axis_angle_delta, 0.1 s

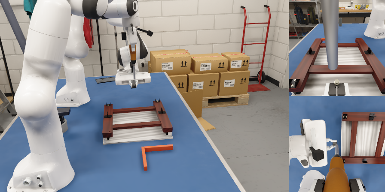R 403 169 352, 3 0 -100, 0 -100 0, 35. L 399 182 142, 0 -97 -24, -100 0 -1, 2. Camera 319 -1138 618, 9 92 -38, 99 -11 -3

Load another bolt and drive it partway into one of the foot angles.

right position: -0.3 0.0 -0.3; rotation: 0.10 0.97 0.21 0.1; gripper: 0.0
left position: 0.0 0.0 0.0; gripper: 0.0
